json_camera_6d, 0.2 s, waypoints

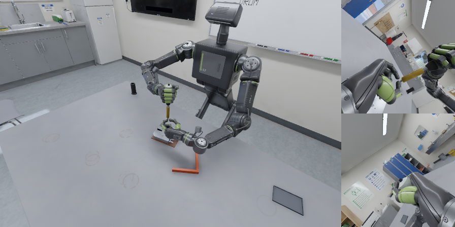R 48 -100 724, 93 12 -35, -37 38 -85, 0, tips 36 65 102, 19 34 73, 5 33 72, -9 30 67, -21 29 64. L -17 32 838, -32 -69 65, 94 -19 27, 0, tips 18 -35 106, 20 -54 107, 6 -45 62, -10 -43 56, -22 -41 51. Base. Camera 714, 2 -78 -63
{"right": {"position": [0.048, -0.100, 0.724], "rotation": [-0.029, -0.917, -0.397, -0.368, 0.379, -0.849], "gripper": 0.000, "thumb": [0.036, 0.065, 0.102], "index": [0.019, 0.034, 0.073], "middle": [0.005, 0.033, 0.072], "ring": [-0.009, 0.030, 0.067], "little": [-0.021, 0.029, 0.064]}, "left": {"position": [-0.017, 0.032, 0.838], "rotation": [0.060, -0.703, -0.709, 0.944, -0.191, 0.270], "gripper": 0.000, "thumb": [0.018, -0.035, 0.106], "index": [0.020, -0.054, 0.107], "middle": [0.006, -0.045, 0.062], "ring": [-0.010, -0.043, 0.056], "little": [-0.022, -0.041, 0.051]}, "base": [0.000, 0.000, 0.000]}

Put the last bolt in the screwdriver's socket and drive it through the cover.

{"right": {"position": [0.048, -0.100, 0.724], "rotation": [-0.023, -0.916, -0.399, -0.366, 0.380, -0.850], "gripper": 0.000, "thumb": [0.034, 0.074, 0.097], "index": [0.021, 0.042, 0.052], "middle": [0.005, 0.042, 0.055], "ring": [-0.009, 0.043, 0.050], "little": [-0.022, 0.039, 0.048]}, "left": {"position": [-0.010, 0.042, 0.822], "rotation": [0.057, -0.721, -0.691, 0.944, -0.187, 0.273], "gripper": 0.013, "thumb": [0.018, -0.028, 0.108], "index": [0.018, -0.065, 0.108], "middle": [0.006, -0.043, 0.069], "ring": [-0.010, -0.042, 0.060], "little": [-0.022, -0.040, 0.054]}, "base": [0.000, 0.000, 0.000]}
